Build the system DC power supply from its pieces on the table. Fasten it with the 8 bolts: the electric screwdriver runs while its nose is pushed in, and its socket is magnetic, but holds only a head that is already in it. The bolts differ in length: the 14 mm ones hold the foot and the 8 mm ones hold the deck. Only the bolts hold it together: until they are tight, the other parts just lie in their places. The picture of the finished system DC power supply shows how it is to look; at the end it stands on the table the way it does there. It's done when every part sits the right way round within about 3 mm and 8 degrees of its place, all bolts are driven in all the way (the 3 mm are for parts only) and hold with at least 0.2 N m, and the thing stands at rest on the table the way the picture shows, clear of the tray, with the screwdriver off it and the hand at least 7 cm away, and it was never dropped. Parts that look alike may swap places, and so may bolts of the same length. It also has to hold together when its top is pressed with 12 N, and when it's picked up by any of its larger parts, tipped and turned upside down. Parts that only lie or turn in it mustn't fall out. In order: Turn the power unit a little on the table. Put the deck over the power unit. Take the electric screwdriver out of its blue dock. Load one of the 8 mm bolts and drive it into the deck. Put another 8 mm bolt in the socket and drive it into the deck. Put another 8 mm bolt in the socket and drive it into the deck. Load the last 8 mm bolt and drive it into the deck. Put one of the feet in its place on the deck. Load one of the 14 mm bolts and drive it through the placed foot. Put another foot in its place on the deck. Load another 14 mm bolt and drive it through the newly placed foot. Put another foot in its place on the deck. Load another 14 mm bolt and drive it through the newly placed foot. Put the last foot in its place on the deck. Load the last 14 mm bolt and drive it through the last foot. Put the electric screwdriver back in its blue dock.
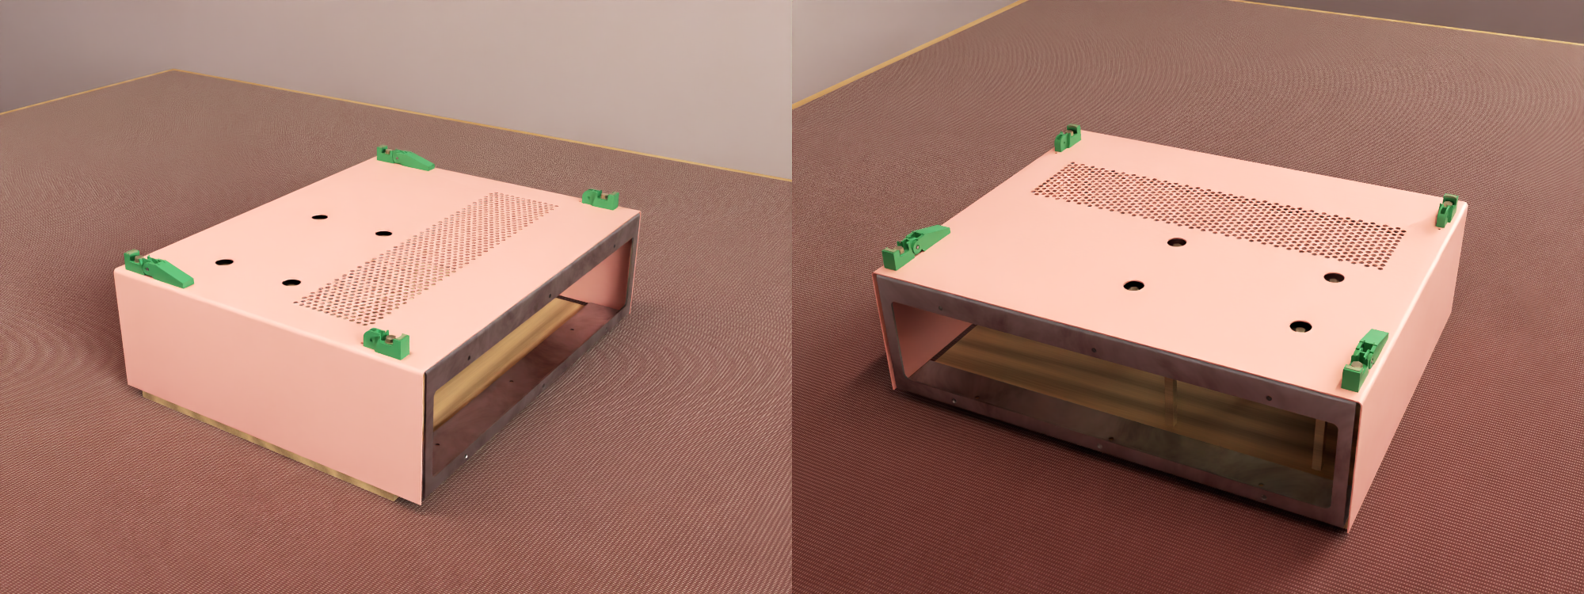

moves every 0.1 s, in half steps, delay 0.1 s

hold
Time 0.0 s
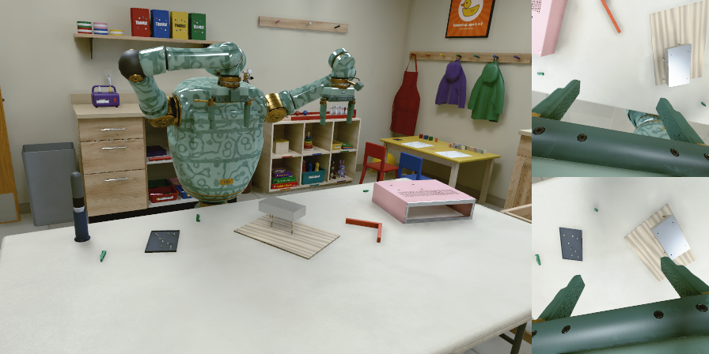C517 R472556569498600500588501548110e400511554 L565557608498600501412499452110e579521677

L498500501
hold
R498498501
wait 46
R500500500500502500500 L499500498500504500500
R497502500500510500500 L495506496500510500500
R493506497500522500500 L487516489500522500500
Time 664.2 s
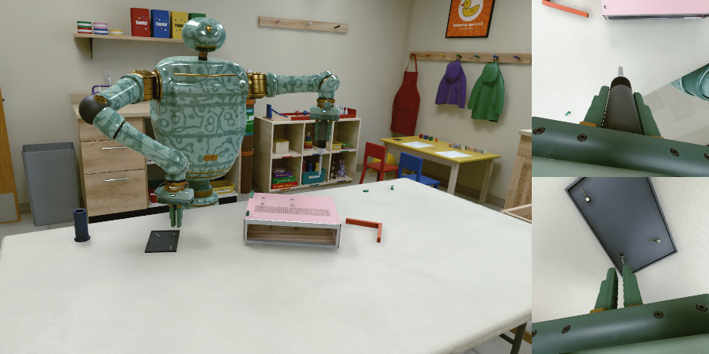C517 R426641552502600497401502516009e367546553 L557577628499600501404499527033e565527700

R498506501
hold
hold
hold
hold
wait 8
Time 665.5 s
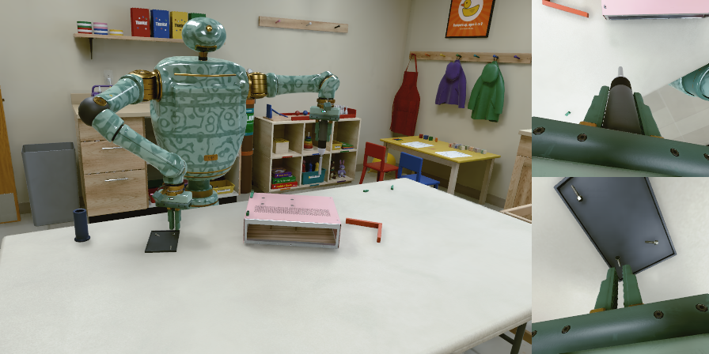C517 R426642553501600498401501516009e367547553 L558577628499600501404499527033e565527700

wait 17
R499500498
R497500490
R497504482
R495508476
R495510476
R497512482
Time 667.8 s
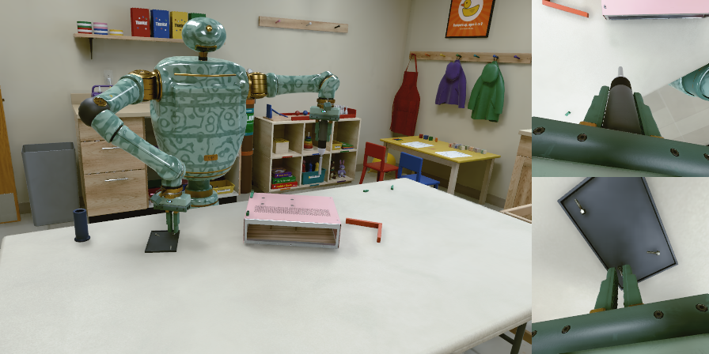C517 R425644548501600498401501516009e368547553 L557577628499600501404499527033e565527700

R500512493
R499510498
R500506500
hold
R498500501
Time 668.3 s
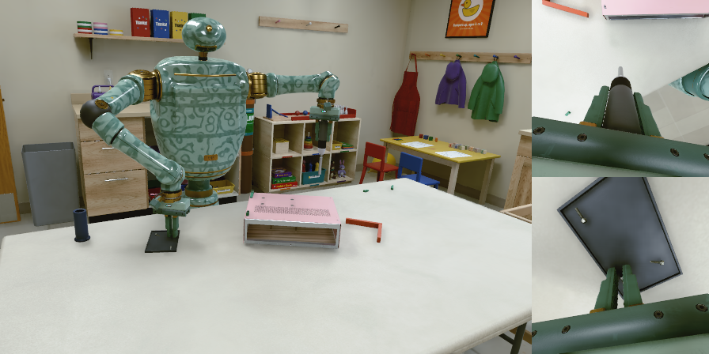C517 R425646547501600498401501516009e368549553 L557577628499600501404499527033e565527700

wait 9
R500500500
hold
hold
hold
R498498501500502500497
hold
hold
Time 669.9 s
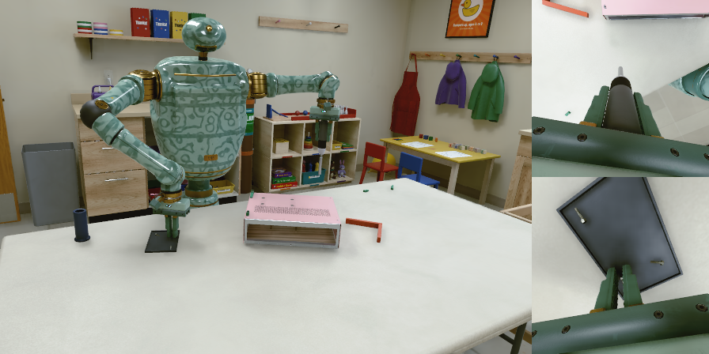C517 R425646547501600498401501517007e368549553 L558577628499600501404499527033e565527700

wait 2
R495498496
R493498493
R490498493
R491500494500500500503
R493500497
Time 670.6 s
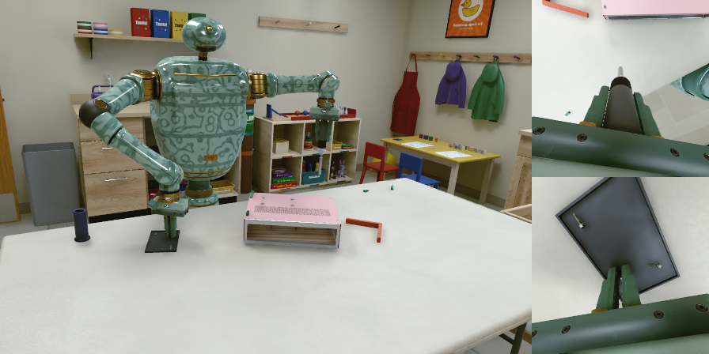C517 R423646546501600498401501517006e367548553 L557577628499600501404499527033e565527700

R497498500
R498494501e500490497
R499488506
R500484517
R503484528
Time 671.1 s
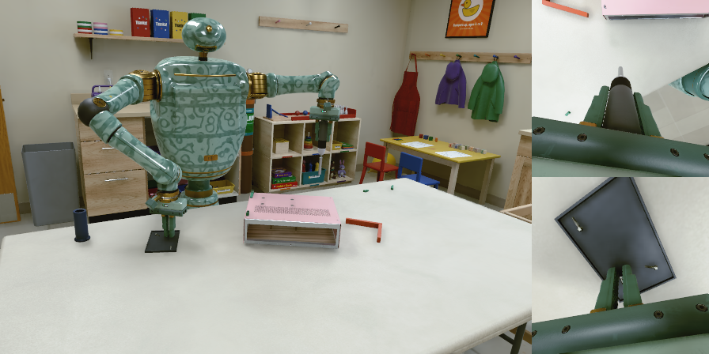C517 R423644546501600498401501517009e366547553 L558577628499600501404499527033e565527700

R504486529
R503490525
hold
R501498504
hold
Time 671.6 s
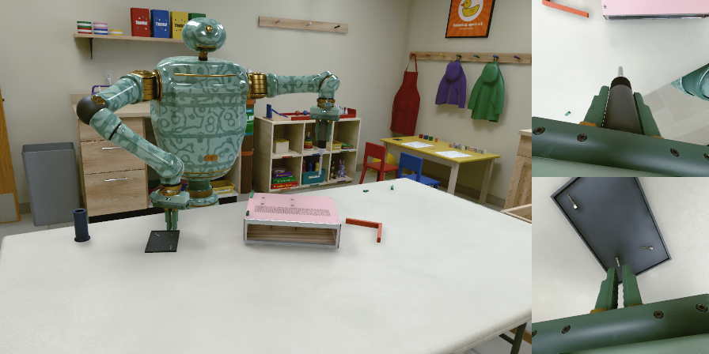C517 R424642551501600498401501517009e366546553 L557577628499600501404499527033e565527700

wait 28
R498502501
R499506498
R498512497
R499516496
R500516497
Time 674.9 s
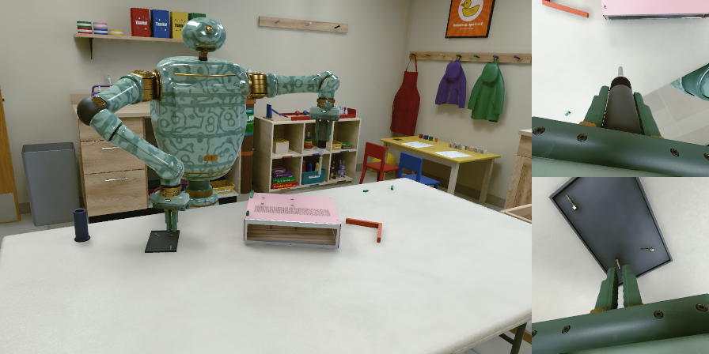C517 R424644551501600498401501517009e367547553 L558577628499600501404499527033e565527700

R500512500499500498500
R498510501
R500506500
R500502500
hold
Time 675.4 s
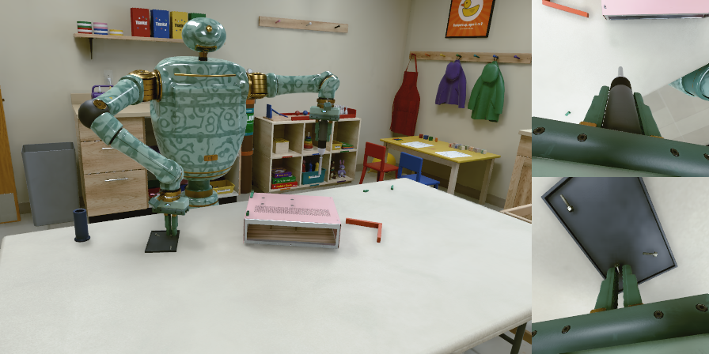C517 R424647551501600498401502517009e367549553 L557577628499600501404499527033e565527700

R500502500
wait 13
R502500499
R502500499500500500497
hold
R500500500500500500497
hold
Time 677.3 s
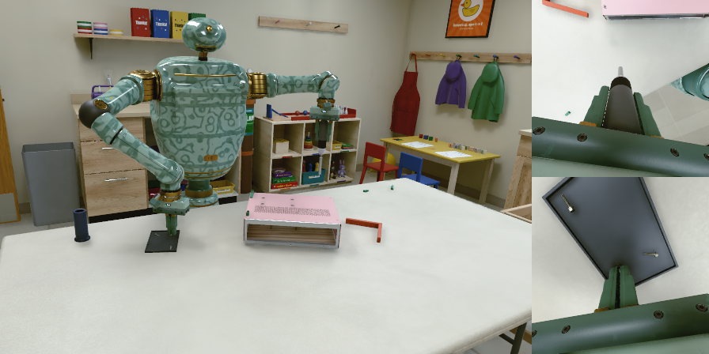C517 R424647551501600498401501517002e367549553 L557577628499600501404499527033e565527700

hold
R500500500499500498509
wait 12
R500500500500500500505
hold
hold
hold
hold
hold
hold
hold
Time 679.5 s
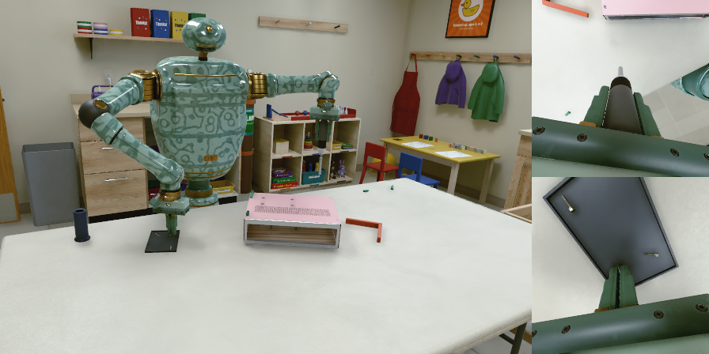C517 R424647550502600498401502517002e367549553 L557577628499600501404499527033e565527700

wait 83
R498498501 L497496500
R500492500 L489496495
R502486499502498499500 L476496488
R506478501502492496500 L458496473
R514472505505482489500 L443494462
R523470508508468480500 L430492452
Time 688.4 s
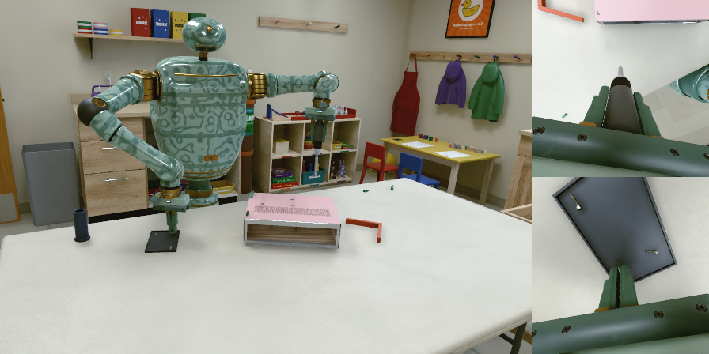C517 R426642551505600500401505510002e365547553 L550577622499600501404499527033e566526693

R530470510510456470500 L423490445
R533472515510446463500 L419488443
R537474517509442459500 L416488442
R540476518504442455500 L416490442
R541474515500442453500 L416492442
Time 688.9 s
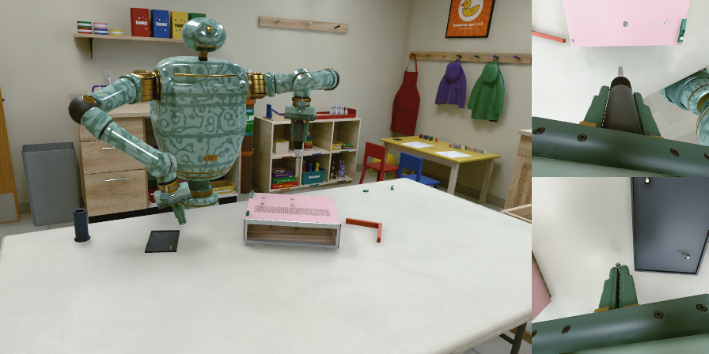C517 R435636554534593516414537466002e358547555 L528575607499600501404499527033e564520670

R541474515498444450500 L418492446
R539474513494446448500 L420492447
R539474516490450445500 L420490447
R539472516488452442500 L417490447
R541472515484454440500 L417490444
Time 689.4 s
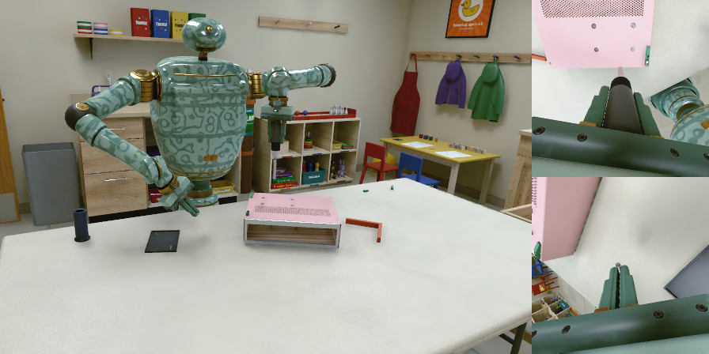C517 R446629557561572534465562430002e353555559 L507573593499600501404499527033e554515647

R541470515481458440500 L417490444
R539470516478464439500 L420486444
R537470517476466436500 L420484444
R537468517475470434500 L420488444
R536468516472474434500 L421492446
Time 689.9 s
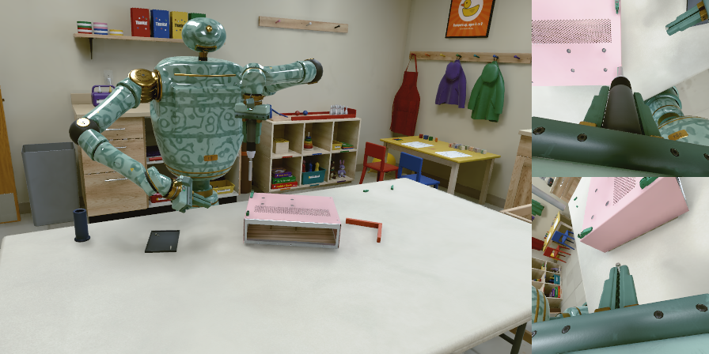C517 R457621560579540546524548416002e354568565 L485571578499600501404499527033e537512628

R535468514470480435500 L429492450
R536470516471484437500 L441492459
R537474517473488443500 L460494472
R537482520479494454500 L478496484
R536488519486496471500 L493496493
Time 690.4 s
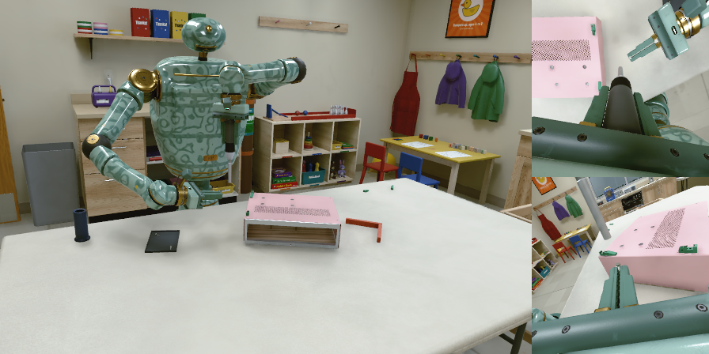C517 R466614564586508551551506414002e361581571 L471570569499600501404499527033e523512619

R530494518491498484500 L499496498
R521498512
R511500509
hold
hold
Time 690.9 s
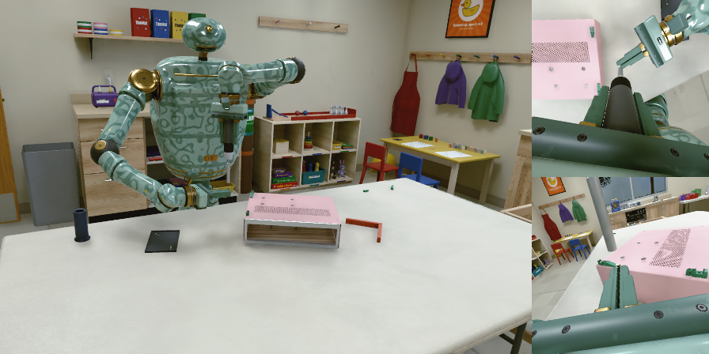C517 R471614567586504552552499414002e365584572 L471570568499600501404499527033e523512619

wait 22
L501498502
L501504502
L501512502
L501518502
L502518503
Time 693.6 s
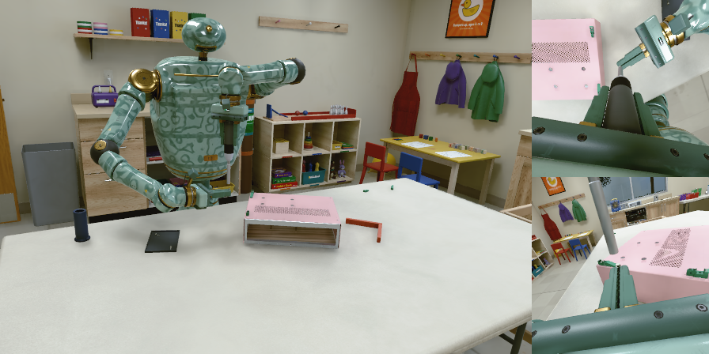C517 R471614567586505552552499414002e365584572 L471572568499600501404499527033e524514619

L504514502
L504508502
L503504500
L500502500
hold
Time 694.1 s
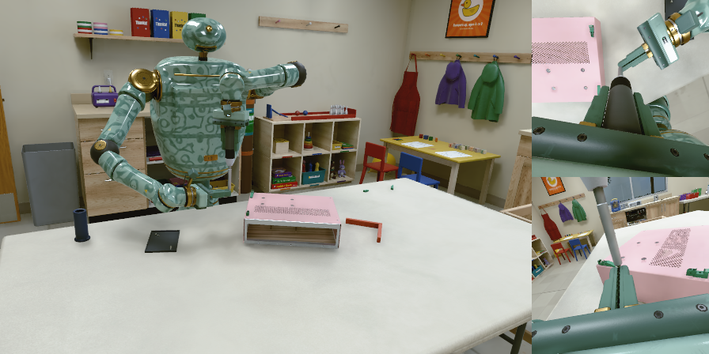C517 R471614567586505552552499414002e365584572 L472576569499600501404499527033e525515619

L500500503
hold
R501496502502500499500
hold
R500496500 L498500501
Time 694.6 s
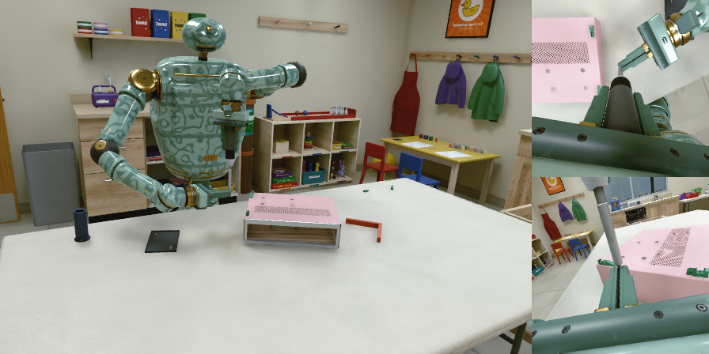C517 R471614567586505552552500414002e365584572 L472576569499600501404499527033e525515619

hold
hold
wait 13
L498496501
L498494501
L498494501
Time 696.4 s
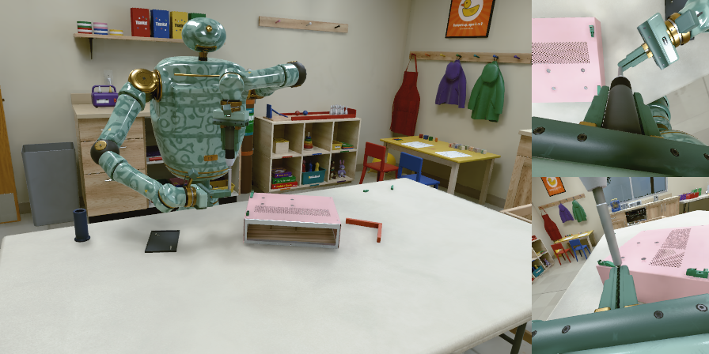C517 R471614567586504552552500414002e365584572 L472575569499600501404499527033e524515619

L498496501
L498502501
L498508501
L498510501
L498510501
L498508501
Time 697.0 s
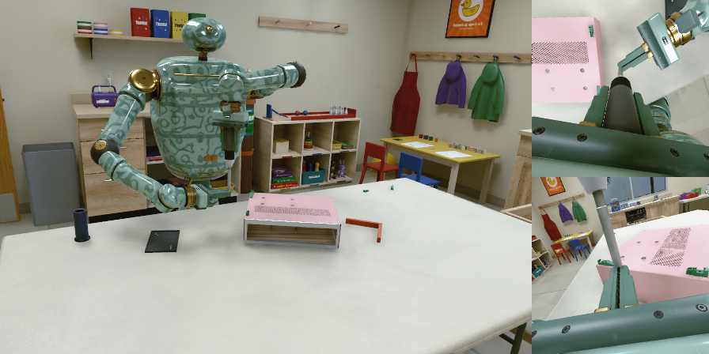C517 R471614567586505552552500414002e365584572 L472577569499600501404499527033e524516618

hold
L500502503
R501494502500500497505 L500498503
L500496500
L500496500
